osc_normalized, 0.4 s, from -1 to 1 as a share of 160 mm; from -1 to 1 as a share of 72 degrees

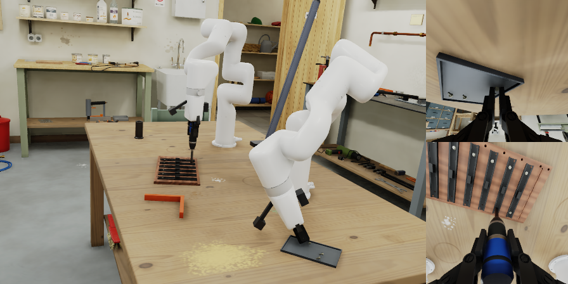R 342 -24 160, 1 0 -100, 0 -100 0, 31. L 239 648 32, -48 16 -86, -32 -95 0, 6. Camera 873 1490 560, -37 -89 -27, -93 36 7

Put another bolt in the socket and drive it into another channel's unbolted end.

[0.016, 0.019, 0.053, -0.004, -0.001, 0.037, 1.00, 0.026, -0.025, 0.101, -0.004, -0.013, -0.045, 0.86]
